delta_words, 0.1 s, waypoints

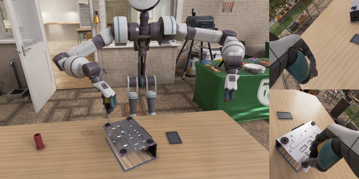R -161 546 928, -3 100 4, 73 5 -68, 24, tips 21 35 152, 34 77 154, 9 80 153. L 563 529 967, 0 100 0, 30 0 95, 0, tips 24 -51 133, 28 -65 135, 9 -54 87. Base. Camera 782, 0 42 91, 100 1 0

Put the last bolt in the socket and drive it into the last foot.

R left 3 up 2 near 6 tipaway 0 close 15t502532489i498490497m499483492 L up 1 away 1 tipaway 0t501498499i500501499m500500500 B500500500
